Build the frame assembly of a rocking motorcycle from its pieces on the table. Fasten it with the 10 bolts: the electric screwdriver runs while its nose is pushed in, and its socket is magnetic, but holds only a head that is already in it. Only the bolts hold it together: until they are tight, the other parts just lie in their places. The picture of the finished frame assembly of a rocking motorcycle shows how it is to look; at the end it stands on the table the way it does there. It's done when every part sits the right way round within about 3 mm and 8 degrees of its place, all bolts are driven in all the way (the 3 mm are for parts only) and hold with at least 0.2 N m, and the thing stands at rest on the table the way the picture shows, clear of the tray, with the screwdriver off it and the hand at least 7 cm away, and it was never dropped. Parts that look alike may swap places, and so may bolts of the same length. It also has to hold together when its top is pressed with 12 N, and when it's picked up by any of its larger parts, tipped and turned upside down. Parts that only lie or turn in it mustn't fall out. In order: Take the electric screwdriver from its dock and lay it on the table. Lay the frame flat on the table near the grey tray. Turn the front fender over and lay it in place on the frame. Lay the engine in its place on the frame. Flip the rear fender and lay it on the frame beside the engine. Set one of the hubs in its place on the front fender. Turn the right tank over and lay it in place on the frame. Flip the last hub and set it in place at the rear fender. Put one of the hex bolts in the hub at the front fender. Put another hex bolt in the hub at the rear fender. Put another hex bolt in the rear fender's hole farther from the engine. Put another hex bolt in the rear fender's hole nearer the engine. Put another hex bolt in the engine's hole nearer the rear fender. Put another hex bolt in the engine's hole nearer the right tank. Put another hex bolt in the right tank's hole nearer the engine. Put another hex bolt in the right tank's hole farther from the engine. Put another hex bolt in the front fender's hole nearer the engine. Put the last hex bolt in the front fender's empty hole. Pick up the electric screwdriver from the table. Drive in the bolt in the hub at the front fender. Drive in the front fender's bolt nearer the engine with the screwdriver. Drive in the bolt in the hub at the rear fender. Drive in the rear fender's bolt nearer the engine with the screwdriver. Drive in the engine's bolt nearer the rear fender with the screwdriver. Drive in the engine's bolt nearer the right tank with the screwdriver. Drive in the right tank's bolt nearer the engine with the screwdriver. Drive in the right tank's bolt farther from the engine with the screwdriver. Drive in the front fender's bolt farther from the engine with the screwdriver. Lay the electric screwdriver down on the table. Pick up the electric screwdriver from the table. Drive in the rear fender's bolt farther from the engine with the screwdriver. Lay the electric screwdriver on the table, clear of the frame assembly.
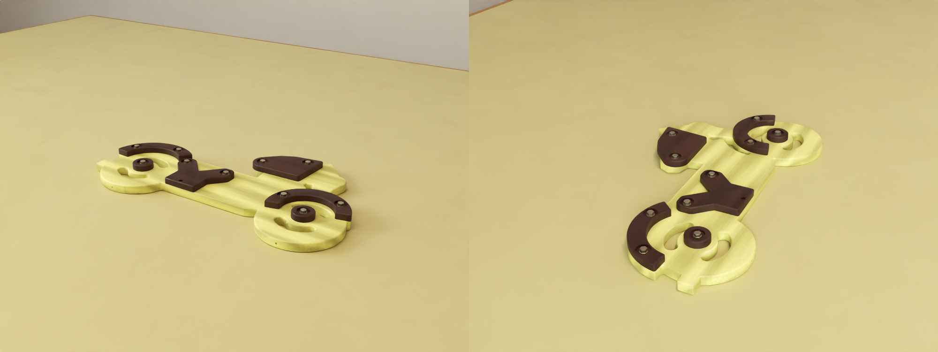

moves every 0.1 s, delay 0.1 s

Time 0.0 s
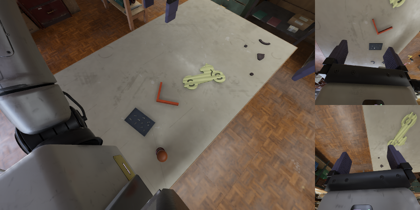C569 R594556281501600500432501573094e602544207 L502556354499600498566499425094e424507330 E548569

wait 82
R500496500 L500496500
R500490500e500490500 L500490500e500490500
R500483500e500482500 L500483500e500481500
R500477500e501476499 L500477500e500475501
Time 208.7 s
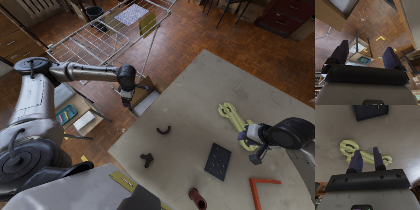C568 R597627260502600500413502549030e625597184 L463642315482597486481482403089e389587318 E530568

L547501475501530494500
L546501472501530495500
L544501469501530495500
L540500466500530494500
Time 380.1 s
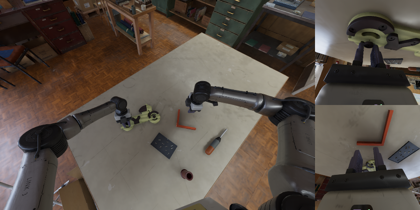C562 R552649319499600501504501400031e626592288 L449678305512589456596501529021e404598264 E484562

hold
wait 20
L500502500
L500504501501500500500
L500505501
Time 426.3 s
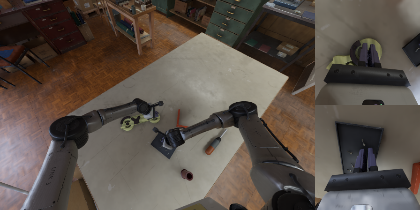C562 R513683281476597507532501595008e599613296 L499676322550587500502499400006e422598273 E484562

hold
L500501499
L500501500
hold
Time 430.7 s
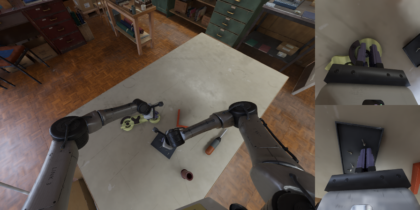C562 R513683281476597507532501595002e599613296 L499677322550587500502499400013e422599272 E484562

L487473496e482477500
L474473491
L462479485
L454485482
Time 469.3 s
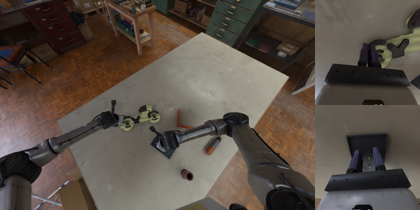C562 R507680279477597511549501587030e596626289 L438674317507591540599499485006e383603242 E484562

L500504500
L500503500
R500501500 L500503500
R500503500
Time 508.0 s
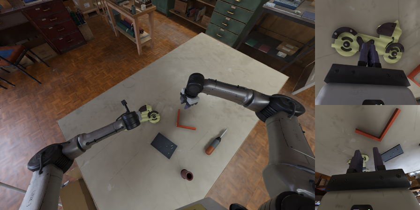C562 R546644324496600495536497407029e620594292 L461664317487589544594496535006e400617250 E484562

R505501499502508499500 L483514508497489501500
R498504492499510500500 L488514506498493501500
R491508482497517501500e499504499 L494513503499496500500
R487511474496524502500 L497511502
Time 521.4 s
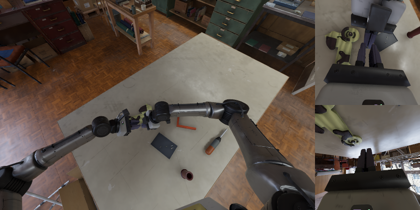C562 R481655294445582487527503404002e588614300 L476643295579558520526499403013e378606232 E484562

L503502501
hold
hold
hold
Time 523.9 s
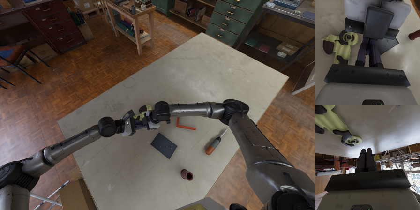C562 R481655294445582487527503404002e588614300 L481646296579558521526500403013e380608235 E484562

L500500500501500500487
hold
hold
hold
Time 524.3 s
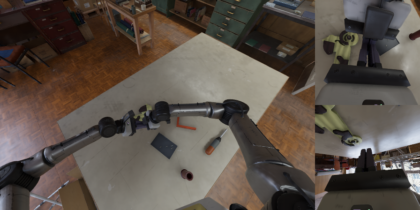C562 R481655294445582487527503404002e588614300 L481646296579558521526501403006e380608235 E484562

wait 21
R500500500500500500514
R500500500500500500508
hold
hold
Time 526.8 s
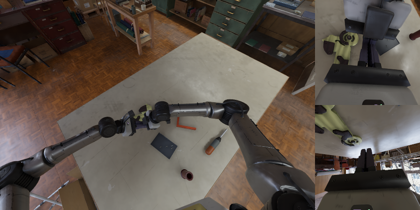C562 R481655294445582487527503404009e588614300 L481646296579558521526501403006e380608235 E484562

R500499500
R504496501
R509492502499501500503
R513492500495507498500 L500502503499499501500
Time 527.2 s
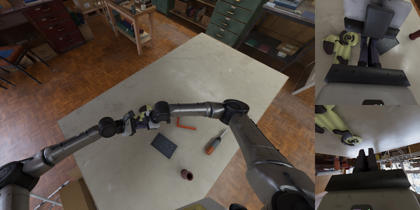C562 R482654294445582487527503404009e589613300 L481646296579558521526500403006e380608235 E484562

R516495496490515495507 L499504505498498502500
R514501491485523492500 L497507510498496503500
R510508488482528491504e504506495 L495511514497494505500
R507511486481530490500 L493516519496492507500
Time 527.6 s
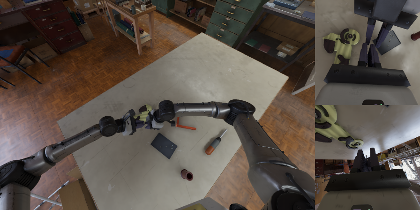C562 R488652292448585486501485401020e594614298 L480648299576561523530499405006e382608237 E484562

R508511487482530490504 L491519524495489508500
R508511486483531490500 L491521527495488509500
R507511486484531490500 L491521528495487509500
R507511486484531490500 L491521528495487509500
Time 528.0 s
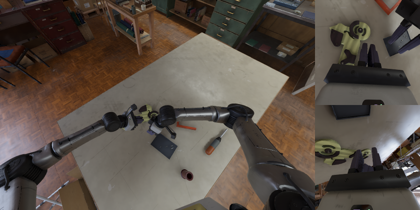C562 R490656287454588486461465415024e594618295 L477656308565570528543497410006e385608241 E484562

R507511486484532490504 L490521527496487509500
R507511486484532490500 L491520523497489508500
R507511486485532489500 L493518518497490506500
R507511486485532489500 L494516514498492505500
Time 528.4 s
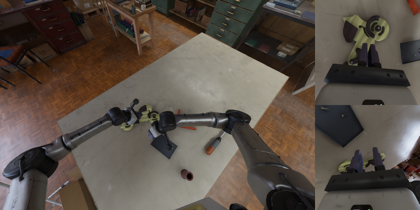C562 R492661282460590485423458452028e594624290 L473665319551579534558498419006e391610247 E484562

R506510486485531490500 L496514511499495503500e508502506
R506510486486531490500 L498513506500497502500
R506510486486532489504 L498511502
R506511485487533489500 L499509499
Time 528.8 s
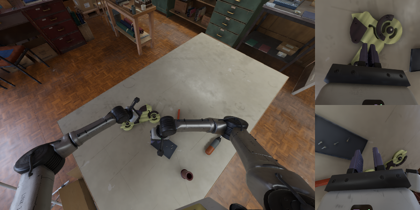C562 R495666277467592481406466501028e594631285 L471671324543582537565499424006e395612249 E484562

R506511485488533489500e501513486 L500507500
R507511486488532489500
R507511488489532489500
R506514489491528491497 L500500500
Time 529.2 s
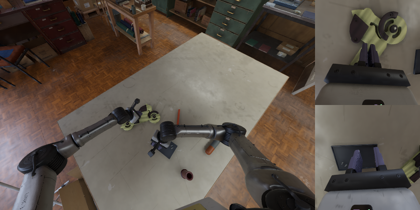C562 R499671271473594478418489556032e594638276 L471674324543582537566500425006e396614249 E484562

R504517490493522493500
R502517495496513495500
R501515499 L500500500
R500509500
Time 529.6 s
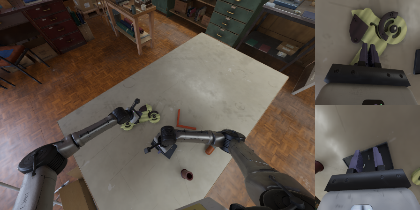C562 R501678268476594477435502576029e595642271 L471674324543582537566500424006e396614249 E484562

hold
R500500500
hold
hold
hold
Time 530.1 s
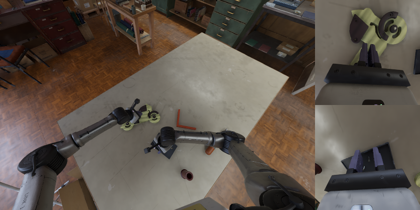C562 R501680268476594477435502576029e595642271 L471674324543582537566500424006e396614249 E484562

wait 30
R500500500500500500480
L500501500
L500503501
L500503501
L500502501
R500502500 L500502500
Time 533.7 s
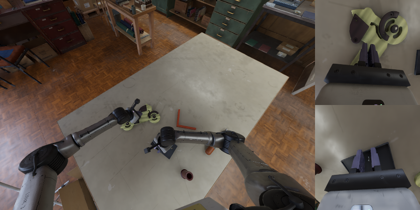C562 R501680268476594477435502576015e595642271 L471675324543582537566500424006e396614249 E484562

R500504500 L500502500
R500505500500499500500 L500502500
R500505500 L500502500
R500505500
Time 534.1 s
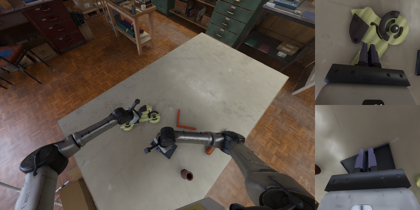C562 R501682268476594477434502576008e595643270 L471676324543582537566500424006e397615249 E484562

R501505500
hold
hold
hold
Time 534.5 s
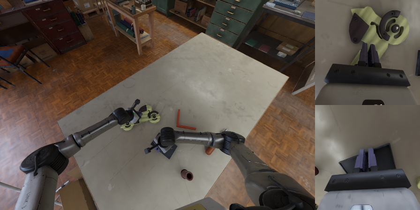C562 R501683268476594477434502575008e595643270 L471676324543582537566500424006e397615249 E484562

hold
hold
R501502500499500500491
hold
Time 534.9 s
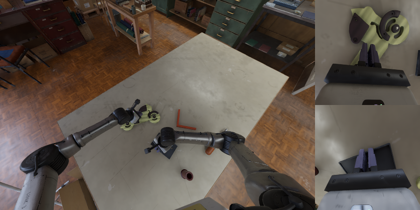C562 R501683268476594477434502575008e595643270 L471676324543582537566500424006e397615249 E484562

L500501500
L500502500
R501502498500500499500
L501502499
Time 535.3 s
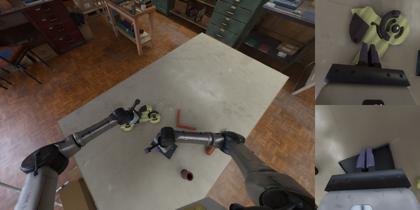C562 R501683268476594476434502575002e595643270 L471676324543582537566500424006e397615249 E484562

L500502499
hold
hold
hold
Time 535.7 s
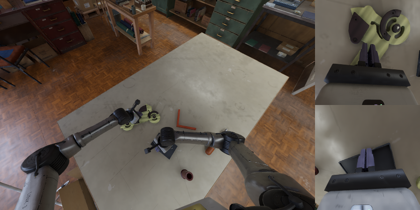C562 R501683268476594476434502575002e595643270 L471677324543582537566500424006e397615249 E484562

hold
hold
hold
hold
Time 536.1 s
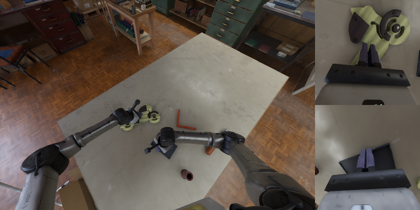C562 R501683268476594476434502575002e595643270 L471677324543582537566500424006e397615249 E484562

hold
hold
hold
L500500500499500500514
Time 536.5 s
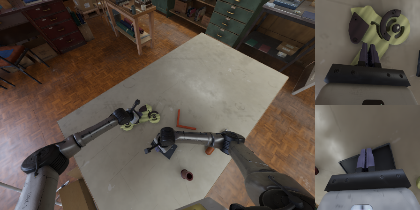C562 R501683268476594476434502575002e595643270 L471677324543582537566500424006e397615249 E484562

L500500500500500500507
L500500500500500500500
hold
hold
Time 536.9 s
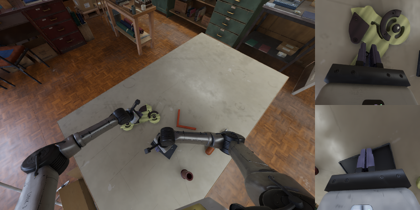C562 R501683268476594476434502575002e595643270 L471677324543582537566499424015e397615249 E484562

R501497499
R501491500
R499482503503496501500
R498476507507489503500
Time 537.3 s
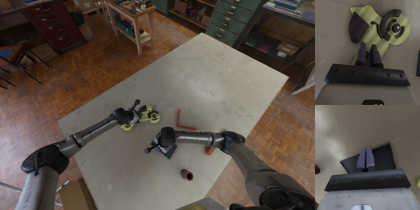C562 R501681268476594476434502575002e595643270 L471677324543583537566499424013e397615249 E484562

R496477512511480504500e495486522 L500496500
R494482517515473504500 L500489500
R494485520518470504500 L502479498499506499500
R494485519519469503500 L504471495497513499500
